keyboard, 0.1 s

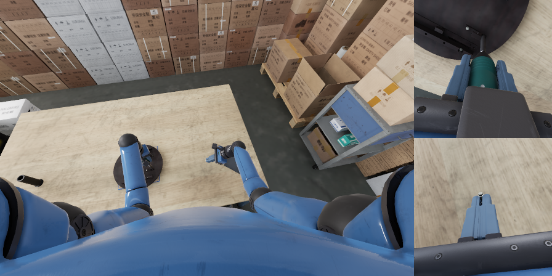R 10 902 364, -69 72 -2, -2 0 100, 2. L -343 829 330, 0 100 0, 86 0 52, 36. Base. Camera 993, 0 87 50, 100 0 0

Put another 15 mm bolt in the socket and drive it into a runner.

R> x2 L> x10
